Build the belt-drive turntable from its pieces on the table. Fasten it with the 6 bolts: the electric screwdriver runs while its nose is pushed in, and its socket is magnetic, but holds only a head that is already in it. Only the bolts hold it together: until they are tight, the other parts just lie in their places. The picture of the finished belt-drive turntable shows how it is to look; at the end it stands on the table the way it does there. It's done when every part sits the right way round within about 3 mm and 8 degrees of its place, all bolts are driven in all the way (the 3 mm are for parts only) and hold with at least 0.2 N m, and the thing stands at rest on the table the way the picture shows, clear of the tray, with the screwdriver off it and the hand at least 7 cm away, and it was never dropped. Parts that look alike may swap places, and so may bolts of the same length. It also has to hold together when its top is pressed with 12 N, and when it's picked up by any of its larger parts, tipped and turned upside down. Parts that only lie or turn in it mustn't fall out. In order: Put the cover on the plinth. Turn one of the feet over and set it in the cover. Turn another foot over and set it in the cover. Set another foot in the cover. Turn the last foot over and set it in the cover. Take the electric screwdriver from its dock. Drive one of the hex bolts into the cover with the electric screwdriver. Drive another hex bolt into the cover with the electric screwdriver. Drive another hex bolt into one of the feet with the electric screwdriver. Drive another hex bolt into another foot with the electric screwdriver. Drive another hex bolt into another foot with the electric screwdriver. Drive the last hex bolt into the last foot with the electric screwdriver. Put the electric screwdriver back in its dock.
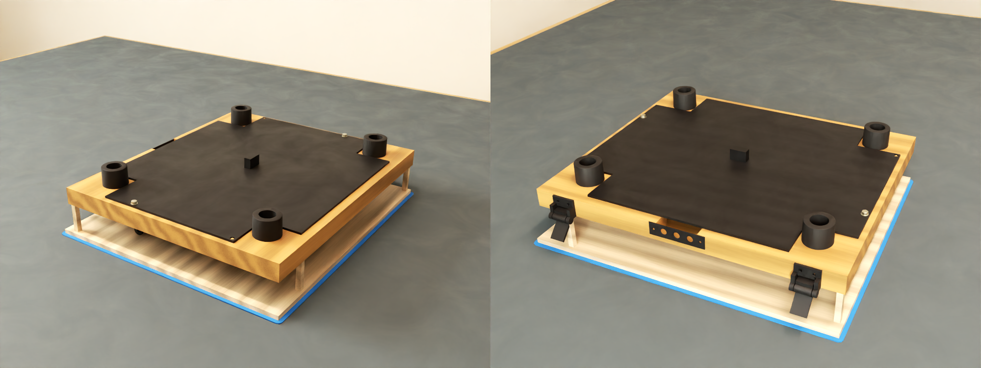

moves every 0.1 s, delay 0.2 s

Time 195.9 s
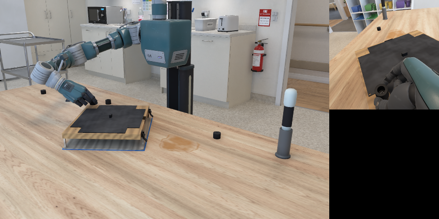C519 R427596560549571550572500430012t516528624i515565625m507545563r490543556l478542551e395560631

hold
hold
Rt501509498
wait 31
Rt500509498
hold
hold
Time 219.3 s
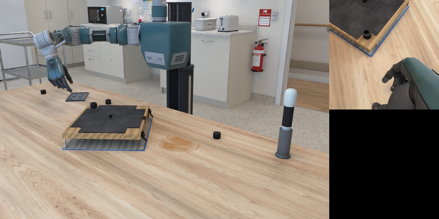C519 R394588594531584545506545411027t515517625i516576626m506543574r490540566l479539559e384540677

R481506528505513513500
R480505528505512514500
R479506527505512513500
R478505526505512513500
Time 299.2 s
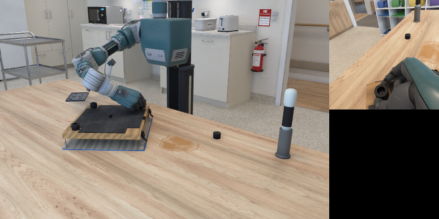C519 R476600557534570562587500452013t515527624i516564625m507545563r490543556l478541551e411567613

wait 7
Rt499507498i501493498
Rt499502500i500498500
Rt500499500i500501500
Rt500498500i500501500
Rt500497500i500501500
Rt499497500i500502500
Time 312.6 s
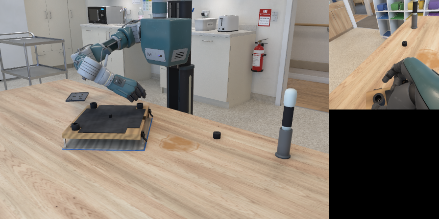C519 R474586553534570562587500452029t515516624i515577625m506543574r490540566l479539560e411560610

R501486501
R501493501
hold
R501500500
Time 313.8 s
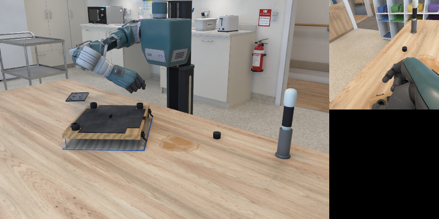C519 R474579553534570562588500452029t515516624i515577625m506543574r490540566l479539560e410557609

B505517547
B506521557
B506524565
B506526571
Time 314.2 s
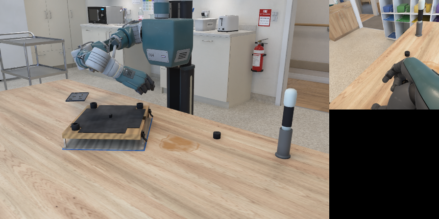C519 R488579544527570566592500462029t515516624i515577625m506543574r490540566l479539560e420557590

B506528575
B507528577
B507528576
B506527573
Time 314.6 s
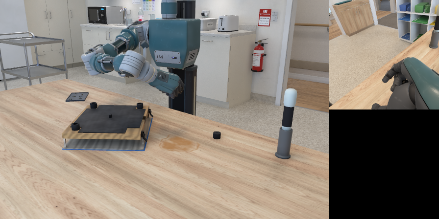C519 R521579532510570570599500485029t515516624i515577625m506543574r490540566l479539560e441557562

B506525568
B505521560
B505518550
B504514539
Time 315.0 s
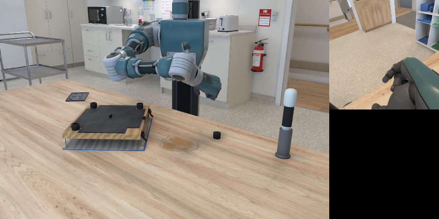C519 R548579528497570571600500504029t515516624i515577625m506543574r490540566l479539560e466557541

B503510527
B501505514
hold
hold
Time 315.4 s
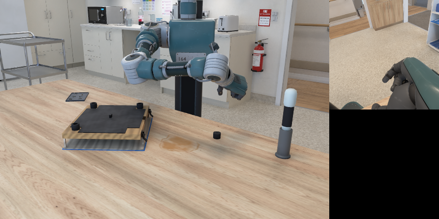C519 R563579528490570571599500514029t515516624i515577625m506543574r490540566l479539560e478557534

hold
hold
hold
hold
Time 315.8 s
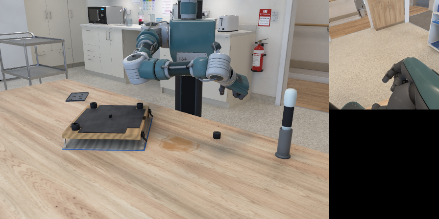C519 R563579528490570570599500514029t515516624i515577625m506543574r490540566l479539560e478557534

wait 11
R500500501499500500500
R499502500495501500500t500508500i500493500m500500499r500500499l500500499
R498504499491502500500t501517498i501485498m500500497r500500497l501500497
R497506499487503500500t500500501i500501500m500500499r500500499l501500500
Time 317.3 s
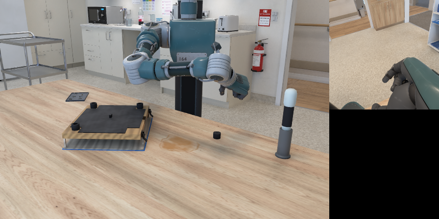C519 R563580528490572568599501514027t515517624i515575625m506543574r490540566l479539559e477556534

R496507499484503501500m500500502r500500502l500500501
R495508498482503501500t499491501m500500502r500500502
R495509498482503500500
R495509498482504500500
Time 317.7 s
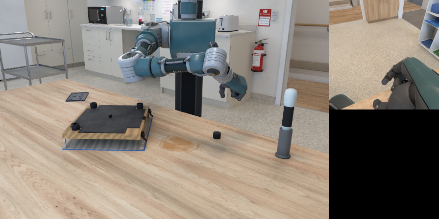C519 R561583526491584554599504510025t515519625i515575625m506543574r490540565l479539559e470554535

R495509498481504501500e481490503
R495510498481504501500
R496510498481503500500
R497509499482503500500
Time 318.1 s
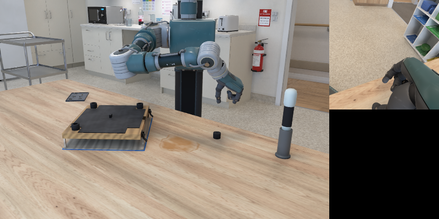C519 R559587524492595530600507503027t515517624i515576625m506543574r490540566l479539559e463551537

R497508500482504501500
R496509499481504501500
R496510499481503501500
R496512498482503500500e490496503
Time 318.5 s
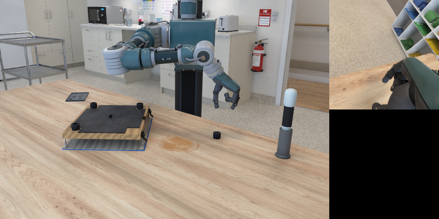C519 R557591522492600504600509495027t515517624i515576625m506543574r490540566l479539559e457548538

R496512498482503500500
R496512498481504501500
R496511499481504501500
R496512499482503501500
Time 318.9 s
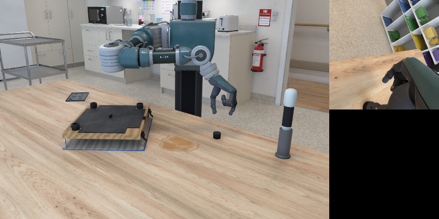C519 R554596520490597477599507488027t515517624i515576625m506543574r490540566l479539559e454548540

R495513499482503501500
R496514499481503500500
R496515499481504500500
R496515498483504501500
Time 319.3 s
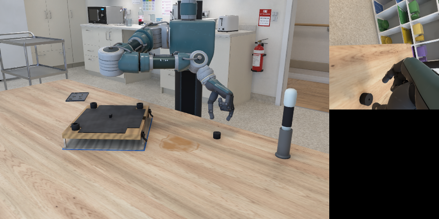C519 R552602518486585450598504481027t515517624i515576625m506543574r490540566l479539559e453554541

R497513497485503501500
R499510497489501501500
R500507499493501500500
R500503500496501500500
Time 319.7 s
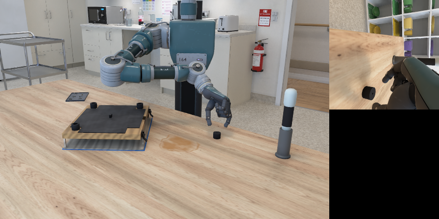C519 R550607516483573434597501476027t515517624i515576625m506543574r490540566l479539559e453563544

hold
R501500500
hold
hold
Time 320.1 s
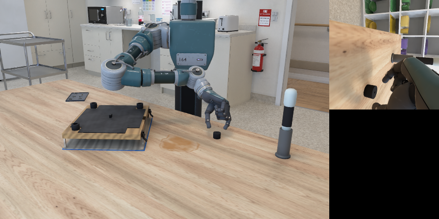C519 R550608516482571431597500475027t515517624i515576625m506543574r490540566l479539559e453565544

hold
hold
R501500501
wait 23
R501504499
R500510497
R499512495500499500500
R500511495
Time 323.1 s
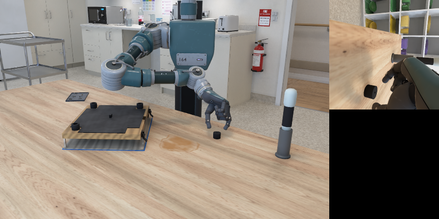C519 R550609515482571431597500475027t515517624i515576625m506543574r490540566l479539559e453566545

R500509496
R501509498
R500506499
hold
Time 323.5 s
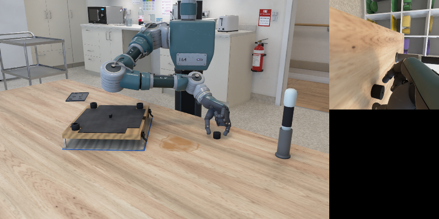C519 R549614513483571431597500476027t515517624i515576625m506543574r490540566l479539559e452568546

R501500500
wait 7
R501500501
Re501496499
hold
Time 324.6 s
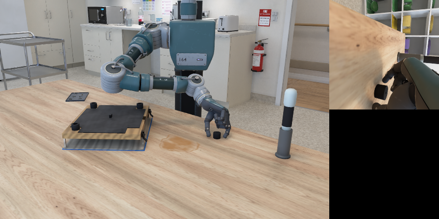C519 R549615513483571431597500476027t515517624i515576625m506543574r490540566l479539559e452568546

hold
hold
hold
hold
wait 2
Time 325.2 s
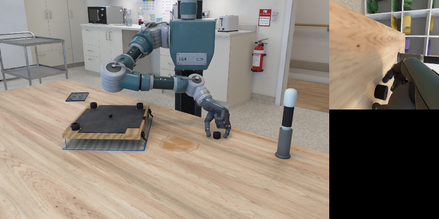C519 R549615513483571431597500476027t515517624i515576625m506543574r490540566l479539559e453567546

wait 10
Rt500502500
Rt500507500i500495501
Rt500513500i500489501
Rt500512500i500488500
Rt500503499i500496499
Rt501506498i501493498m500500498r500500499l500500499
Rt501510497i501489497m500500497r500500497l501500497
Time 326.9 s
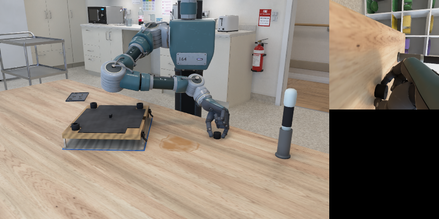C519 R549615513483571431597500476013t515528625i515567626m506543574r490540566l479539559e453567546

R501498500504500500500i501490498m500500497
R500495500511500498500m500500497r500500497l501501497
R500494499513501497500m500500497r500500497
R501495499512500497500m500500497r500500497l500500498
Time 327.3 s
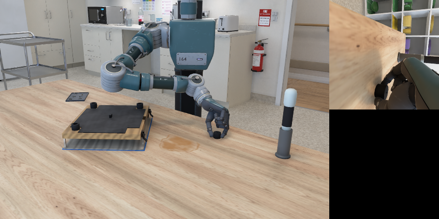C519 R549615513484574434597500476011t515528624i515566625m507543571r490540563l479539557e452565545

R501497499512500498500m500500497r500500497l500500498
R500497498514500497500m500500497l500500498
R500498498517500496500m500500497r500501497l500501498
R500497497518500496500m500500497l500501498
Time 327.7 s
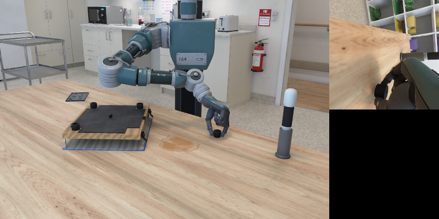C519 R549613513487585450597500476011t515528624i515566625m507543567r490540559l479540554e450560544

R500496497519500496500m500501498
R500496498519500496500r499501499l500501499
R500498498519500496500m500501499
R500499498519500496500r499501499
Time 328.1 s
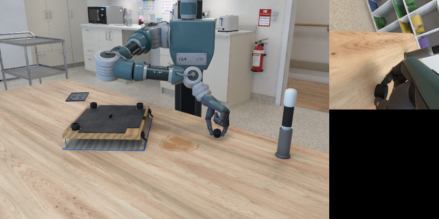C519 R549613512494597478597501476012t515528624i515566625m507544563r490541557l479541551e448553543

R500499498519500496500r500502499
R500499498518500496500e502501499
R500499498518500495500
R501499497519500495500
